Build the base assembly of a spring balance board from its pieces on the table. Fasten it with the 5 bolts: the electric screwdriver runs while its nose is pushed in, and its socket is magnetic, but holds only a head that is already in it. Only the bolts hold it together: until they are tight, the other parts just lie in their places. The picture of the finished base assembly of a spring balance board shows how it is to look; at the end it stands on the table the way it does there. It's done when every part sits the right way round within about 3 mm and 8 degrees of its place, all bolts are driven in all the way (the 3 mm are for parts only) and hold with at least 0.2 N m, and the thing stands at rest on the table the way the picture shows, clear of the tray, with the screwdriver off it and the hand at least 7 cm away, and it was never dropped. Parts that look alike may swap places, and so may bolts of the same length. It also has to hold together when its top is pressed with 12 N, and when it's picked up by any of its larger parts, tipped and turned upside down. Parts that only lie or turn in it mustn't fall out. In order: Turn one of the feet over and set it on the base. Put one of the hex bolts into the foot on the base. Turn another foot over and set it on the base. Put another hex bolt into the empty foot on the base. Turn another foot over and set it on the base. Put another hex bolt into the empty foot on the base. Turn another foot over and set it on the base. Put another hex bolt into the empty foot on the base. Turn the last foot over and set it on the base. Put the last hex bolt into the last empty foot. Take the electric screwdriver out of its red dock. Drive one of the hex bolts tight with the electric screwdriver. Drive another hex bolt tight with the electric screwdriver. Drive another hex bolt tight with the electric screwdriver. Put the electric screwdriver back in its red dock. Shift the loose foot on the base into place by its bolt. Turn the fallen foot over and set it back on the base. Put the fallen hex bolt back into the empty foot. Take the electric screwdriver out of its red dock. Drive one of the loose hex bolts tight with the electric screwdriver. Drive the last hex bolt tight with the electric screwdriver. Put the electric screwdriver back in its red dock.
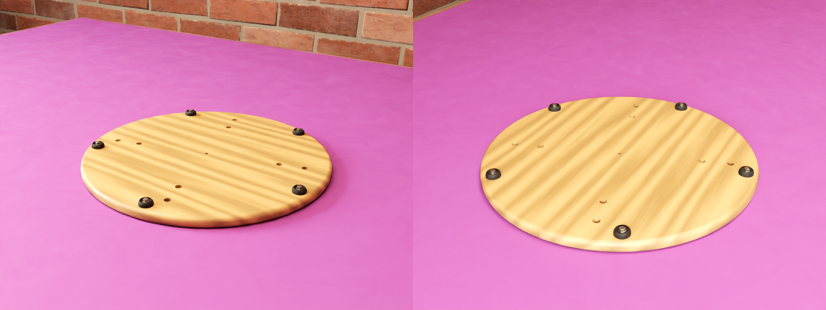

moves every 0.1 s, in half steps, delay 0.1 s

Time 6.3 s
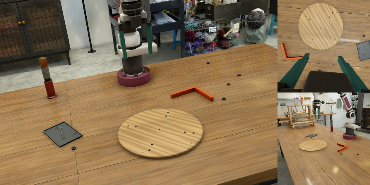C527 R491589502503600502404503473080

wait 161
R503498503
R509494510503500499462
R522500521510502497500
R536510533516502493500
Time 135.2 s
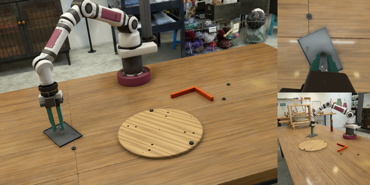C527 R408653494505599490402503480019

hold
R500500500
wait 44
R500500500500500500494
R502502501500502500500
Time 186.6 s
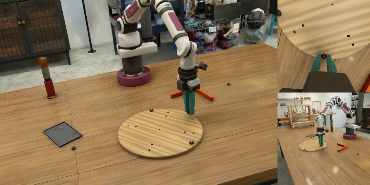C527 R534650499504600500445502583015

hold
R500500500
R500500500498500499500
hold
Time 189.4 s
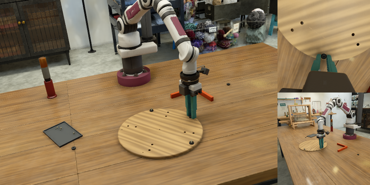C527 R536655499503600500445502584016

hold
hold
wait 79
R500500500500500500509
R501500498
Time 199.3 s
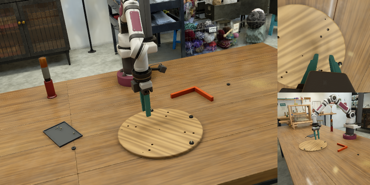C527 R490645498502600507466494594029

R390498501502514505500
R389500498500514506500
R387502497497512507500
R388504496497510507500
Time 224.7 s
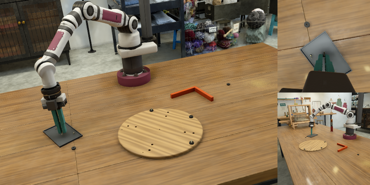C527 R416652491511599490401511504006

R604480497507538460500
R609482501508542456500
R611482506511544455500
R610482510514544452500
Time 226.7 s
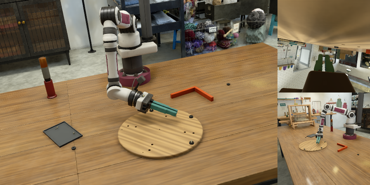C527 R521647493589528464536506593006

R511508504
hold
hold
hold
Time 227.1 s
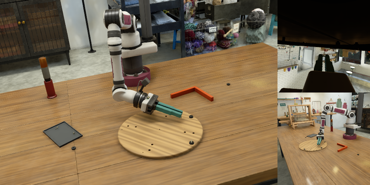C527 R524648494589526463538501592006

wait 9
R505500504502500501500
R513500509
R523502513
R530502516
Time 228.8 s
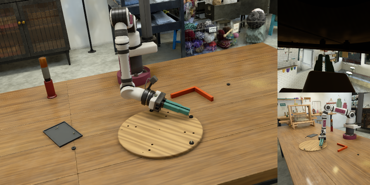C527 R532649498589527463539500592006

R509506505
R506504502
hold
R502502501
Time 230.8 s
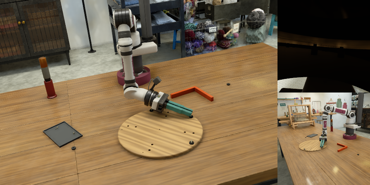C527 R534651499588528461539503592006

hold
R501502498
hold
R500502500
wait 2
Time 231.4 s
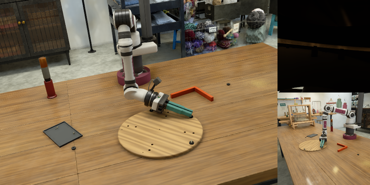C527 R534652499588528461539503592006

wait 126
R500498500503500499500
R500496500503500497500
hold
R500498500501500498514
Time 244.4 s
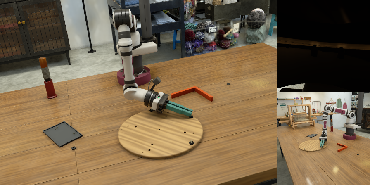C527 R534651499588527462539502592006

R500500500500500500507
hold
hold
R500496500
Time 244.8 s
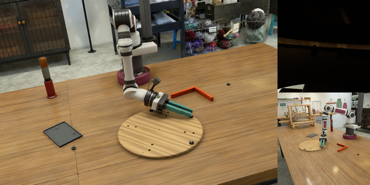C527 R534651499588527462539501592013

R500488500
R505476504500496500529
R518466515500490500500
R535466531499482502500
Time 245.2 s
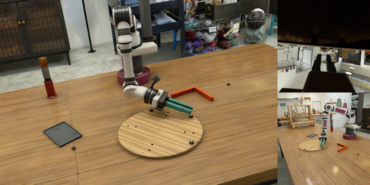C527 R535648500589527464537502593013

R552474548499470504500
R564482561499462504500
R567488571499458504500
R566496579500456506500
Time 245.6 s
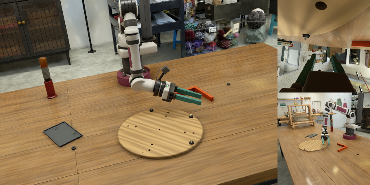C527 R547642510594530484516503599042

R562500584502456507500
R559502587502456507500
R559506587503456510500
R561508586503458510500
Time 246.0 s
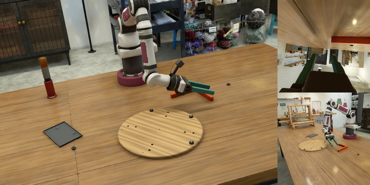C527 R561642528593535514485503599042

R564510585501460509500
R565510583500460506500
R561512581498460506500
R557516580496464505500
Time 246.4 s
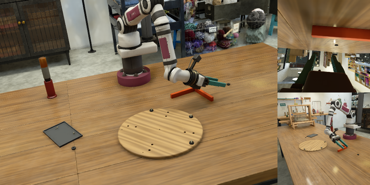C527 R575644546582541540456500590042

R552516576496468505500
R544518568497472503500
R534522556496476500500
R523522541496482500500
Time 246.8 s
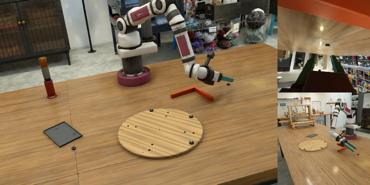C527 R586648561570545556437501577042

R514520525497490501500
R506514511
R502506505
R499502502500500500500
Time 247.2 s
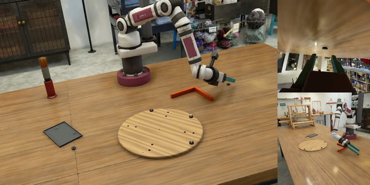C527 R588651566566546560432502573042

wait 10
R500500500500500500484
R502504501
R502510501
R502512501
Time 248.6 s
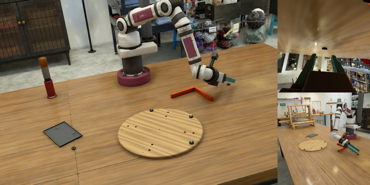C527 R588652566566546560432502573038

R502510501
R499510502
R499510502
R500508500
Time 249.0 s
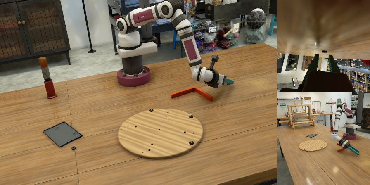C527 R589654566566546560432502573026

hold
R500504500
R500504500
R500504500
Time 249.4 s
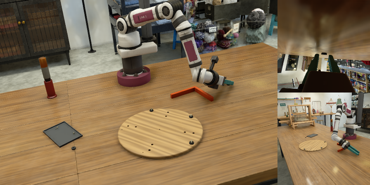C527 R588656566566546560432502573026

R500504500
R500506500
R500506500
R500500500
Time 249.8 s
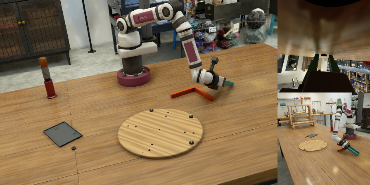C527 R589656566566546560432502573026

hold
hold
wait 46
R500500500500500500488
hold
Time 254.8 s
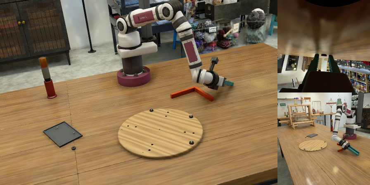C527 R589656566566546560432502573026

hold
hold
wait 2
R501498498
R500490496
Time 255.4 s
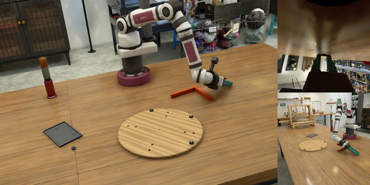C527 R588656566566546560432502573015

R495482485495498502500
R489478468487496506500
R483478449481494510500
R477480427475492514500
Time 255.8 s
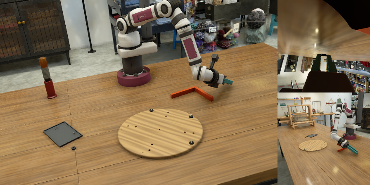C527 R587653563564550559431504572015

R472482412469492518500
R472486406463490524500
R471490403459490529500
R469492402457492533500
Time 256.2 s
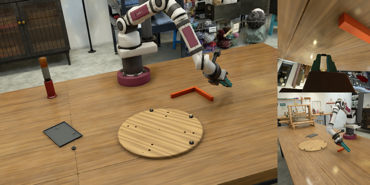C527 R582649546553569550425510566015

R466496404453494538500
R459500407451494543500
R453502409450496545500
R451504410451498543500
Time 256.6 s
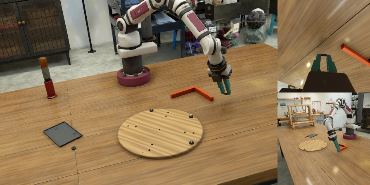C527 R575648526529592526419509558015

R449508410453498540500
R446510411456498537500
R447510415460500532500
R451512426464500527500
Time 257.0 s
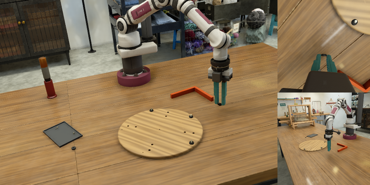C527 R564650508500600494417504555015

R458512437471498521500
R465512446477498515500
R473512460483500511500
R482514474489500506500
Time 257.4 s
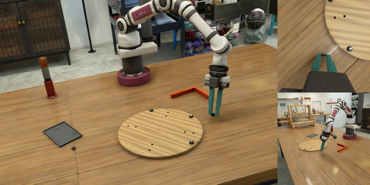C527 R555652494486596474416502554015

R491512486494500504500
R496506494
hold
hold
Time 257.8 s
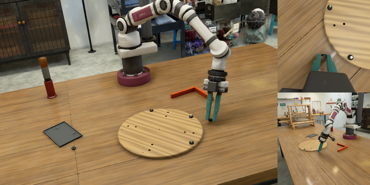C527 R552655490483594469416502554015

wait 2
R500502500
R500506500
R500508500
R501508498
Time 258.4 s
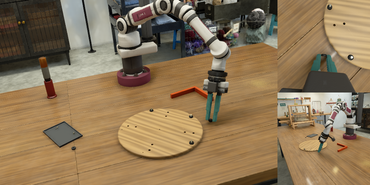C527 R552655490483594469416502554015

R501506498
R500506500
R500504500
R500504500
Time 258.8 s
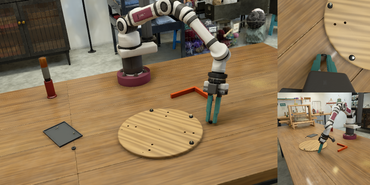C527 R552657490483594469416502554015

R500504500
R500504500
R500506500
R500508500
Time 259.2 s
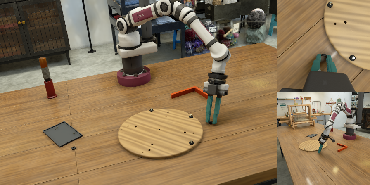C527 R552657490483593469416502554015

R500508500
R500500500
hold
hold
hold
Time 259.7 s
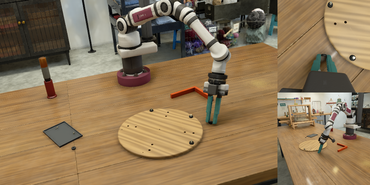C527 R553657490482593469416502554015

hold
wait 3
R501500503506500496500
R503500503512500492500
R505502504515500489500
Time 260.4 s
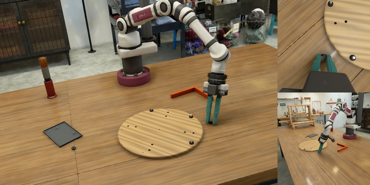C527 R553657490484595472416502554015

R504502506518498488500
R504504506520498488500
R502504505520500488500
R502506505520500486500
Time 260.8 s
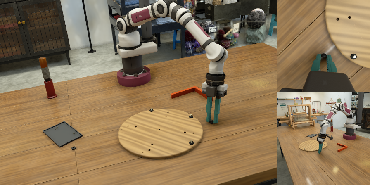C527 R554657491493599484416503554016

R502506505520500486500
R503506503517500489500
R503506503514500492500
R501504503507500494500
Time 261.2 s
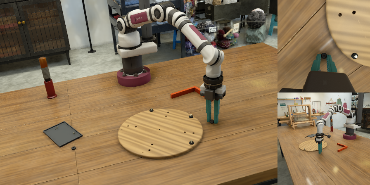C527 R554658492502600498416503554016

R501504503503502497509
R499502502500502500500
hold
hold
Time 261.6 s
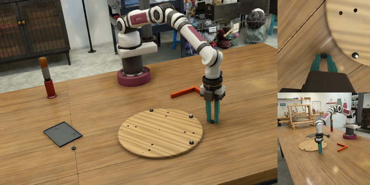C527 R555658492504600500416503555024

hold
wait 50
R498502499497500503500
R497500497488500508500
R496498494482500512500
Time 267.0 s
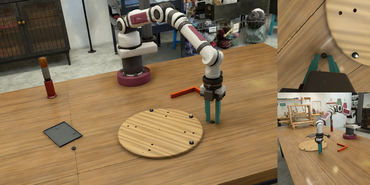C527 R554658492502600498416503555024

R496498494480498514500
R498498495480500512500
R498498495480500512500
R498498495486500509488
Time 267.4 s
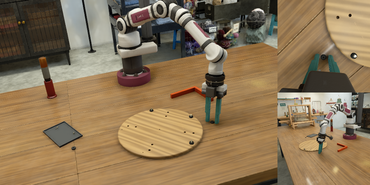C527 R554658491493598483416503554025

R501500498492500505500
hold
hold
R499496497
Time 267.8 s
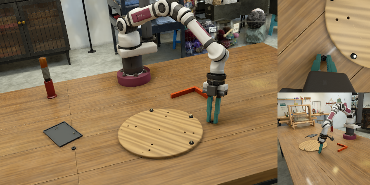C527 R554657491489597478416503554015

R495488496
R487480489503498499500
R473474477504498500500
R457468462504496500500
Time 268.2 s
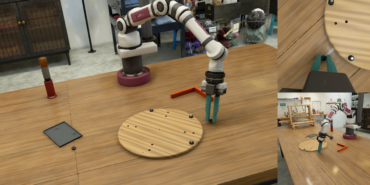C527 R552654489490597479415503553015

R441468452506494500500
R429470445507492498500
R421474444505492498500
R415480444503492499500
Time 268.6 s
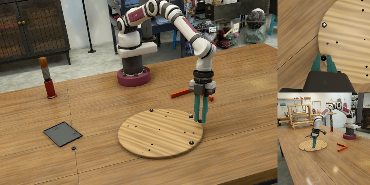C527 R538648479492598483413501549015

R413484443502490501500
R411490442499488502500
R412496440497488501500
R412502440496486500500
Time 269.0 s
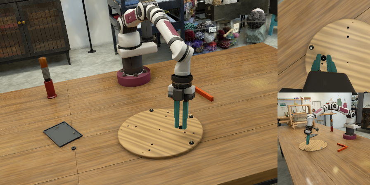C527 R520645466494598484409502542015

R411508442493486502500
R416510446493486502500
R422512453493486502500
R432516461493488502500
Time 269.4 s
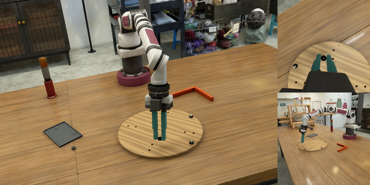C527 R501646454496598480405503532015

R445516470495490502500
R459514480495492502500
R473512487
R486510492
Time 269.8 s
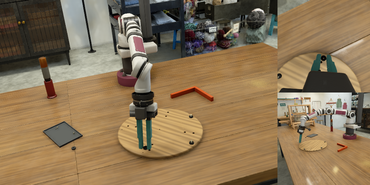C527 R490649449497597476403503525015

hold
hold
hold
R500500500
hold
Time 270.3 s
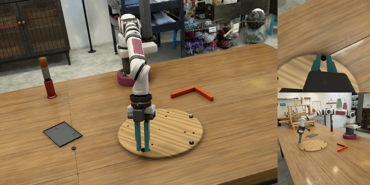C527 R489650448497597475403503525015

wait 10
R499502504
R498506506
R497508507
R499510508
